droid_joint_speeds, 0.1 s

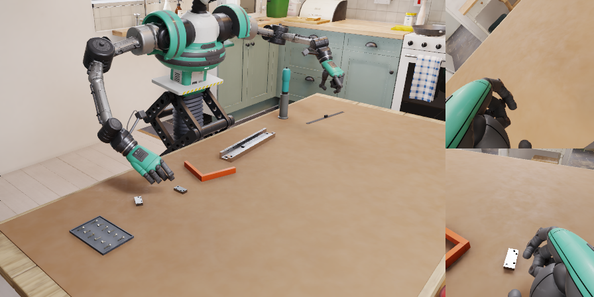R joints 6 88 -31 68 164 -43 -51, 438 -552 42, 8 51 -85, 100 -9 4, 29, tips 16 16 107, 16 77 108, 6 43 75, -10 40 66, -21 39 60. L joints 38 75 -33 110 69 -57 16, 518 333 142, 0 0 -100, -97 25 0, 29, tips 16 -17 107, 16 -77 108, 7 -44 74, -10 -40 66, -21 -39 60. Torso joints 233. Base. Camera 1334 -1307 658, -60 69 -41, 75 66 1

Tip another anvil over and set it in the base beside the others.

[-1.67, -0.24, 1.87, -0.20, -0.36, 0.10, 0.33, 0.70, 0.000, 0.000, 0.000, 0.000, 0.000, 0.000, 0.000, 0.000, 0.000, 0.000, 0.000, 0.000, 0.000, 0.000, 0.000, -0.04, -0.01, -0.03, -0.01, -0.03, 0.04, 0.01, 0.70, 0.000, 0.000, 0.000, 0.000, 0.000, 0.000, 0.000, 0.000, 0.000, 0.000, 0.000, 0.000, 0.000, 0.000, 0.000, 0.019, 0.000, 0.000, 0.00]
